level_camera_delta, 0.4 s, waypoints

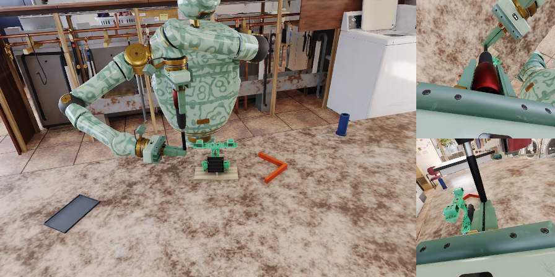R -110 488 779, 99 10 -13, -13 1 -99, 1. L -102 324 780, 0 100 -1, -38 1 92, 36. Base. Camera 1392, -2 49 87, 100 5 0

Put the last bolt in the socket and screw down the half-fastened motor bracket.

R500500500500500500514 L500500500500500501464 B500500500
